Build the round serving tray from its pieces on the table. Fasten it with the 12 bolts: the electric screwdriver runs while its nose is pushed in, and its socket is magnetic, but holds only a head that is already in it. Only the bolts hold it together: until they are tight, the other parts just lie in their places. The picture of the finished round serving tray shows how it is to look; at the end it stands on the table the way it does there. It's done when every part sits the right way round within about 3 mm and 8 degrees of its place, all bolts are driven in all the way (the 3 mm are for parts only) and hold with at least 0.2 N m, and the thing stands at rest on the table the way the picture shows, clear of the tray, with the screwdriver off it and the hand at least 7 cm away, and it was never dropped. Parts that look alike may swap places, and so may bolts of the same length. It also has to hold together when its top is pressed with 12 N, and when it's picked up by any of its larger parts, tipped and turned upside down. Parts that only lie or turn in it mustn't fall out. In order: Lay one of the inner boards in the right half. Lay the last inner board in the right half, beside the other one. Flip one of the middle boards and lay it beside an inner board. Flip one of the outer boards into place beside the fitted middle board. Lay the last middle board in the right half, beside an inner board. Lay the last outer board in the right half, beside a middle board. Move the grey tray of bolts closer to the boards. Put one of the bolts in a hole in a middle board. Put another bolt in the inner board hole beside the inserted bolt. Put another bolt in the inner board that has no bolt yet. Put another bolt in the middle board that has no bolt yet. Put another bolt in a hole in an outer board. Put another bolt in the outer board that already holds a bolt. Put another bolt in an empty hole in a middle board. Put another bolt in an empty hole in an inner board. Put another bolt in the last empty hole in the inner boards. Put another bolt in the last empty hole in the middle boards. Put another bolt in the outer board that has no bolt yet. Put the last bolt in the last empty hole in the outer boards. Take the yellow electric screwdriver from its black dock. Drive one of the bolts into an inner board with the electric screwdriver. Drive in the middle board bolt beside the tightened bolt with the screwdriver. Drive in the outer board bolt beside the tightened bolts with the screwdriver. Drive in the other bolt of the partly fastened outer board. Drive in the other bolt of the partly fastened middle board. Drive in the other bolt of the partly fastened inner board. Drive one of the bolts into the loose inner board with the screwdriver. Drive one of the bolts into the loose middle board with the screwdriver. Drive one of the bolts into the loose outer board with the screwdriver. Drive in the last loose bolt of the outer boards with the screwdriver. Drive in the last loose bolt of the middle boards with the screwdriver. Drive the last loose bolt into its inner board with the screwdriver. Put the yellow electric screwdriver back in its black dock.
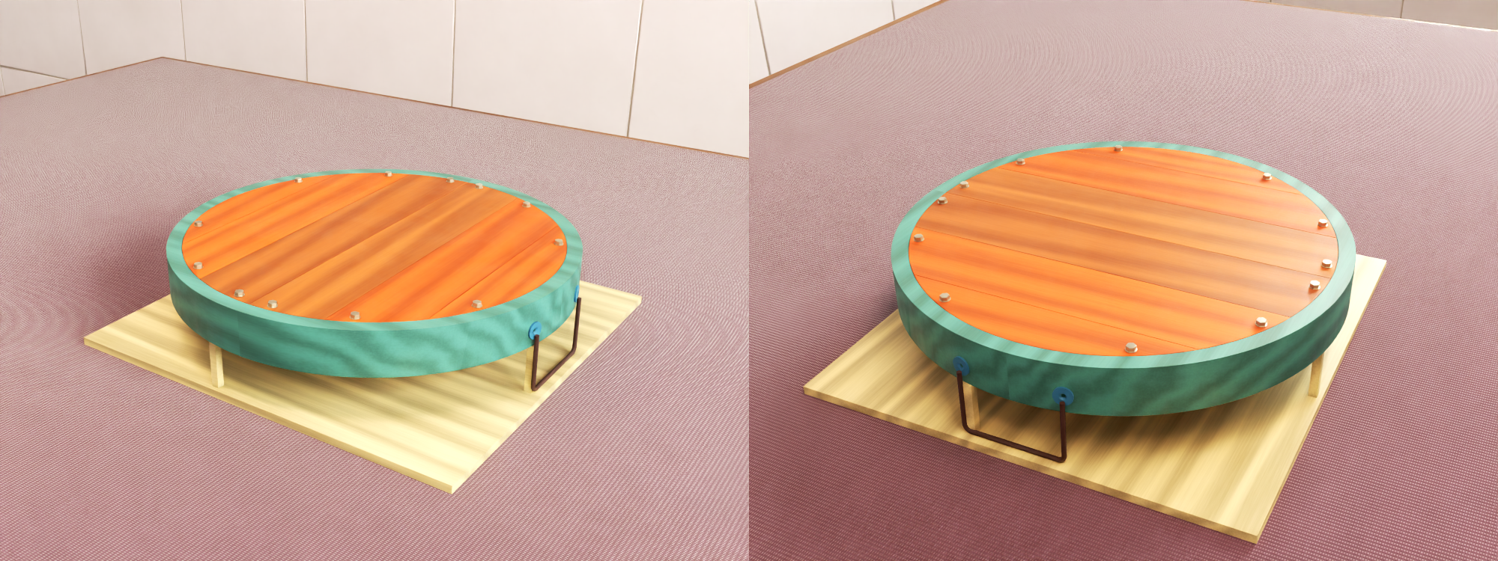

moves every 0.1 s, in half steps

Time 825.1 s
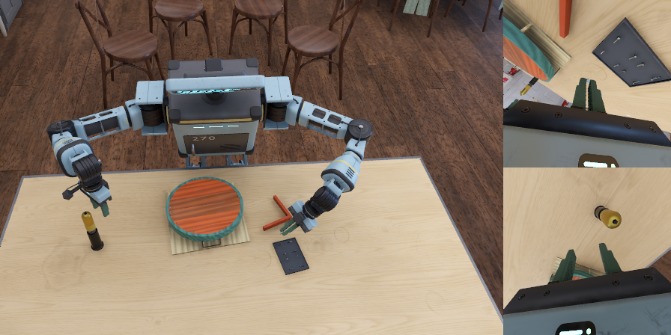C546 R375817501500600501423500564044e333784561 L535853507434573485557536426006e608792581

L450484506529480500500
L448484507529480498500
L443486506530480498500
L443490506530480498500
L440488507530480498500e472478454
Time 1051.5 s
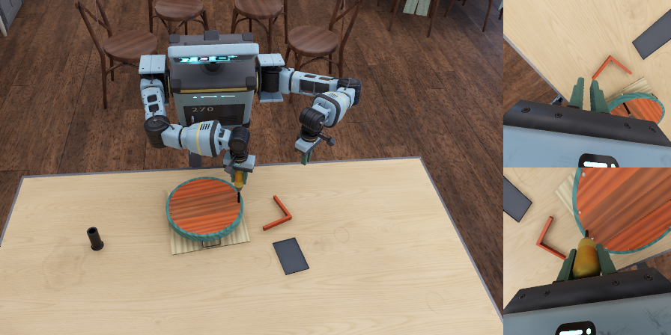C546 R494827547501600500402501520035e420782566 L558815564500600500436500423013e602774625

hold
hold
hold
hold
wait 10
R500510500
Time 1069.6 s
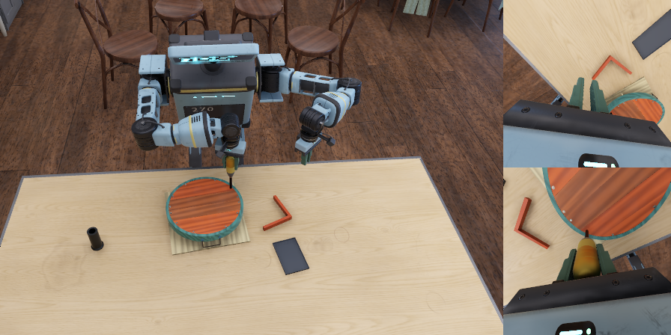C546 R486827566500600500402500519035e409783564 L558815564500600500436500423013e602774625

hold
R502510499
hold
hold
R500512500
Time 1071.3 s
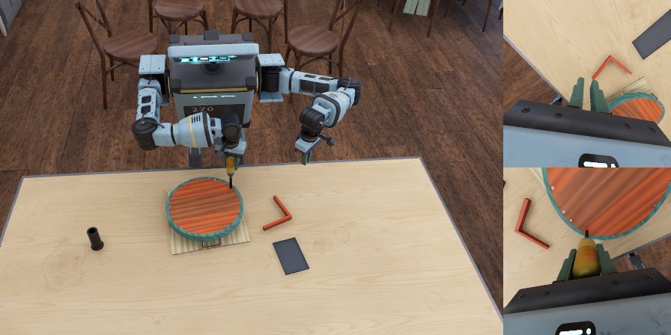C546 R486827566500600500402500520035e409783564 L558815564500600500436500423013e602774625

R500502500
R498478501
R487462506
R460466522
R443480533e444482499
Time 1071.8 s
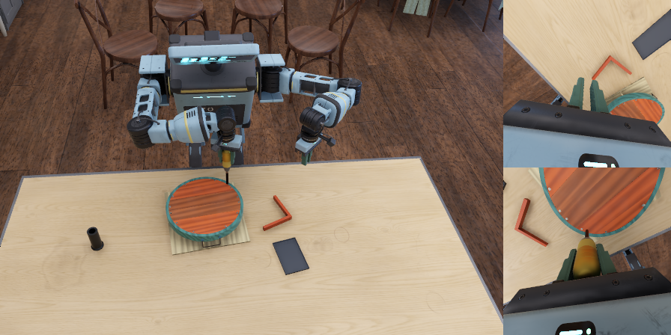C546 R480821570501600500402501520035e405780564 L558815563500600500436500423013e602774625

R443492533e442470502 Le499508498
R452498528
R459504524
R470506517
R482512509
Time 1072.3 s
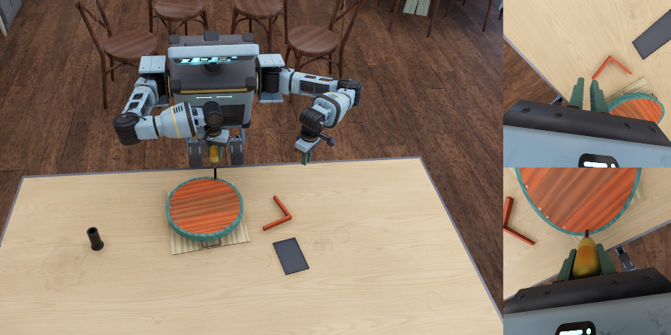C546 R469821576501600500402501520035e393777565 L558815563500600500436500423013e602775625

R493512504500498500500e492502500
R499508502
hold
hold
hold
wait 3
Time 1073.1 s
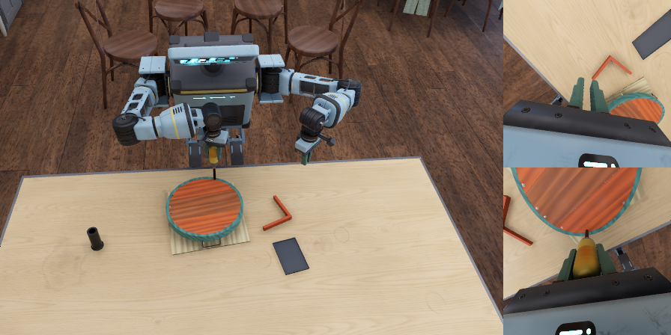C546 R468823576501600500402501519035e392778565 L558815563500600500436500423013e602776625

R500498500
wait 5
R500500500
R500502500
R501504502
R499504502
R498506501
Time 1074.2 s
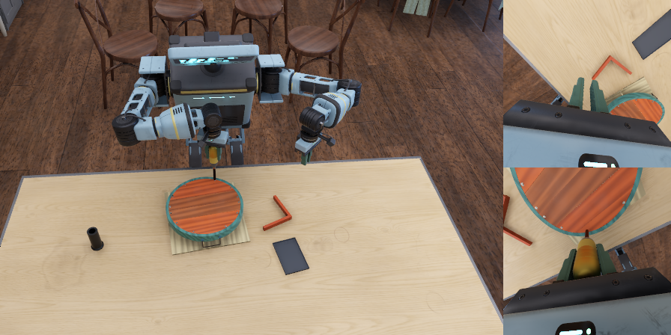C546 R468824577501600500402501519035e392778565 L558815563500600500436500423013e602776625

R500510500
R500514500
R500514500
R501514502
hold
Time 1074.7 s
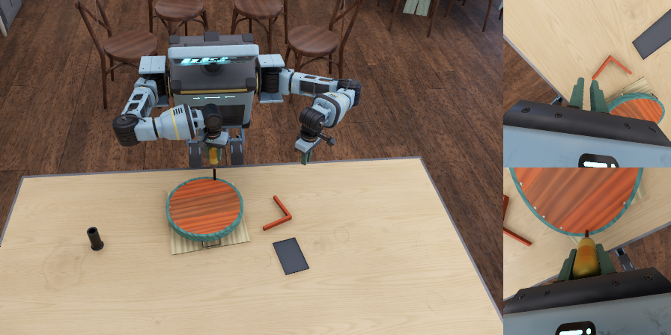C546 R468825577501600500402501519035e392779565 L558815564500600500436500423013e602776625

R500514500
hold
hold
hold
R502510499
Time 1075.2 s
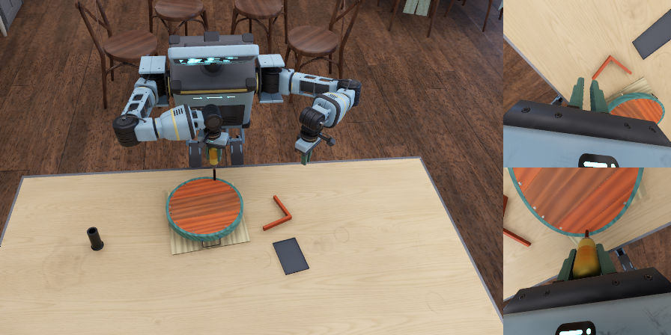C546 R468826577500600500402500519035e392779565 L558815564500600500436500423013e602776625

hold
hold
hold
hold
hold
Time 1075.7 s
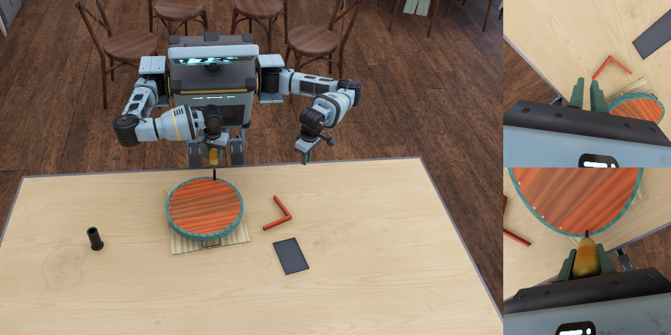C546 R469826577500600500402500519035e392779565 L558815563500600500436500423013e602776625

hold
hold
R501508498
hold
hold
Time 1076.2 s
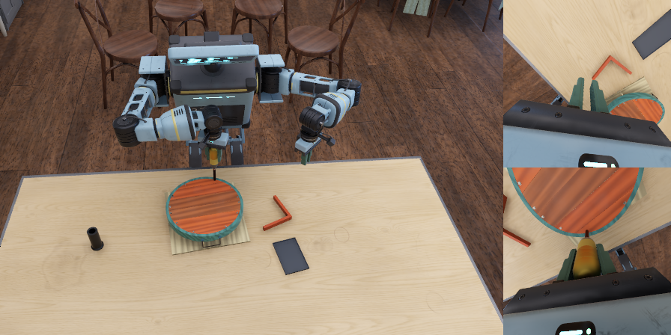C546 R469826577500600500402500519035e392780565 L558815564500600500436500423013e602776625

R500510500
hold
hold
R499510498
hold
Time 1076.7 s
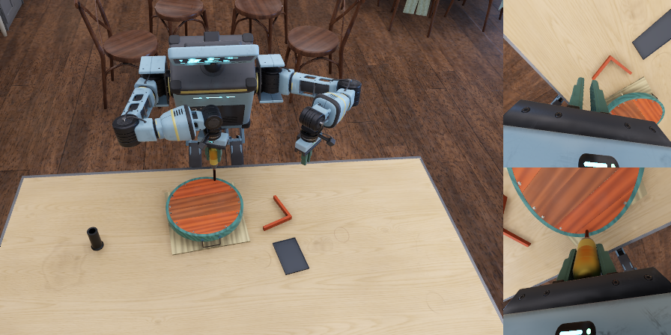C546 R468826577500600500402500519035e392780565 L558815564500600500436500423013e602776625

hold
hold
hold
hold
R500510500
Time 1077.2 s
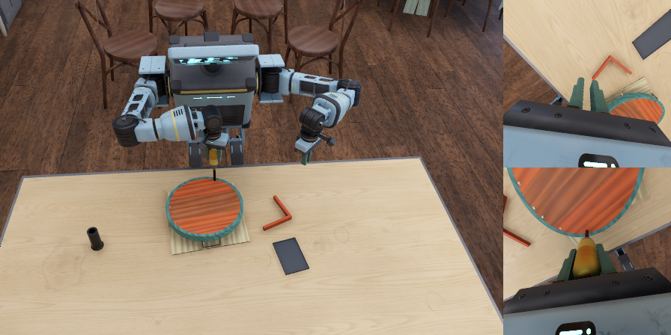C546 R468826577501600500402500519035e392780565 L558815564500600500436500423013e602776625

hold
hold
hold
hold
R500510500
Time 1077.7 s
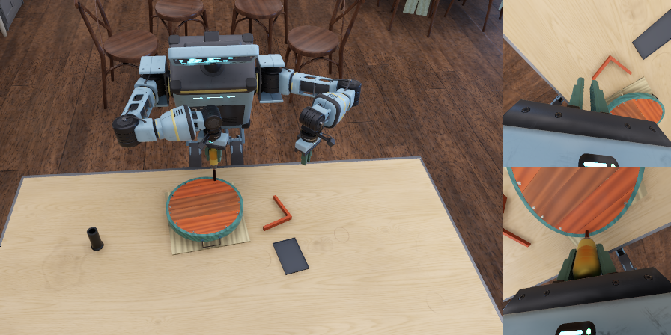C546 R468826577501600500402501519035e392780565 L558815563500600500436500423013e602776625

hold
hold
hold
hold
hold
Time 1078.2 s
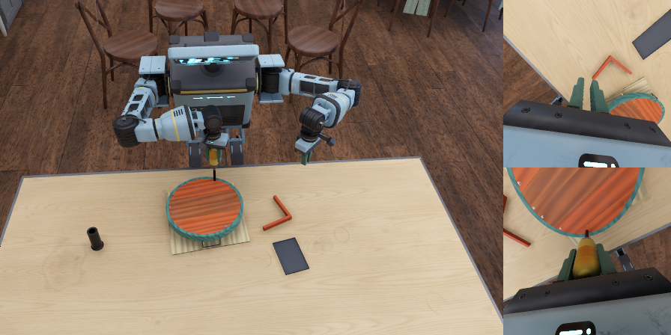C546 R468827577501600500402501519035e392780565 L558815563500600500436500423013e602776625

hold
hold
hold
R502510499
hold
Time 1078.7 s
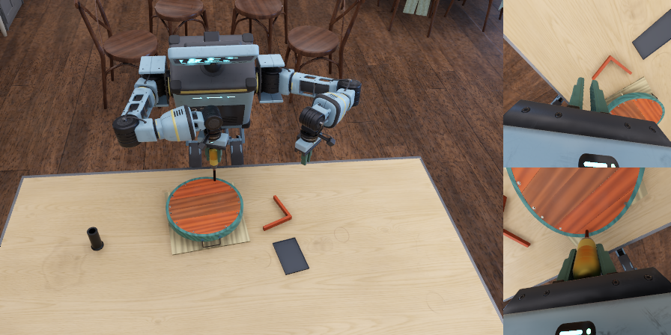C546 R469827577500600500402500519035e392780565 L558815564500600500436500423013e602776625

hold
hold
hold
hold
hold
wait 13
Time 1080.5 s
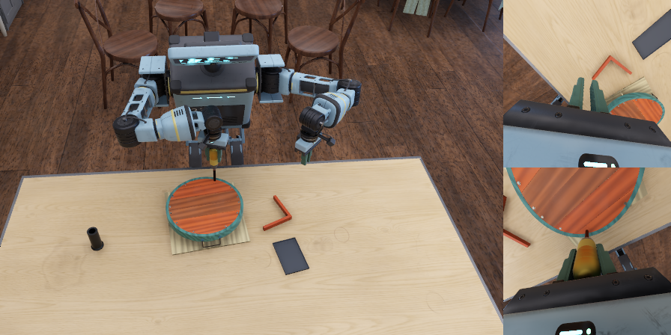C546 R469827577500600500402500519035e392780565 L558815564500600500436500423013e602776625

R499498498
R495476497
R477466492
R444468487
R422480483
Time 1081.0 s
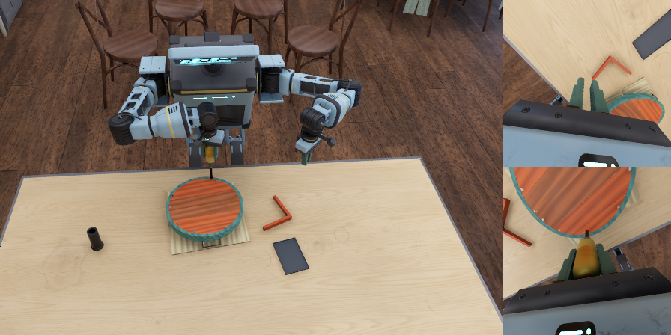C546 R463821575501600500402501519035e386778566 L558815563500600500436500423013e602776625

R418490482
R427496484
R437498485e438500524
R446500486
R455504490
